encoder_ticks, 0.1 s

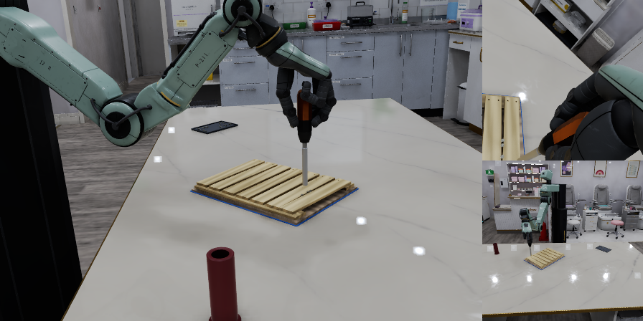R joints -43 45 92 17 -103 -19, 524 513 208, 0 0 -100, 33 95 0, 19, tips 20 37 148, 31 74 150, 9 77 150, -14 51 67. Torso joints 524. Base. Camera 1287 -96 445, -82 48 -32, 52 85 -5
1562,2557,3093,2241,880,1828,19,20,37,148,31,74,150,9,77,150,-14,51,67,524,0,0,2048

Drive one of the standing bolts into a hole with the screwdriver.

1539,2550,3079,2248,906,1814,5,25,74,132,27,54,142,7,56,141,-14,51,67,524,0,0,2048
